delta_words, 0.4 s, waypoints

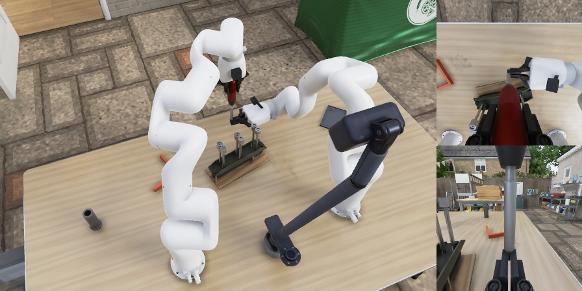R 51 1126 995, -94 -1 -34, -34 0 94, 3. L 33 923 990, 1 100 -1, 94 -1 35, 34. Camera 1256, -2 80 61, 100 2 0

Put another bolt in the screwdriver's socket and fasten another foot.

R right 0 tipaway 0 close 3 L right 1 up 1 near 3 tipaway 0 close 34
